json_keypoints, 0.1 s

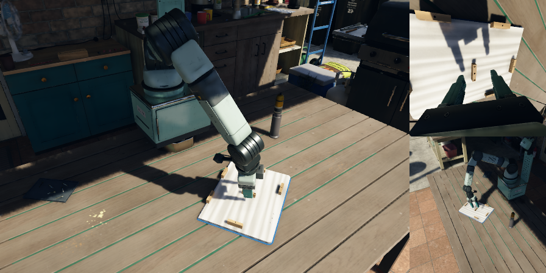R 442 32 56, -19 34 -92, -66 65 38, 57. Camera 930 -479 697, -69 47 -55, 56 83 1
{"arm": {"points": [465.6, -8.6, 166.7, 467.8, 6.5, 41.5, 417.0, 57.1, 70.7]}}

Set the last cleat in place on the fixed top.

{"arm": {"points": [469.2, -13.8, 164.9, 463.5, 3.0, 40.1, 422.7, 59.6, 73.5]}}
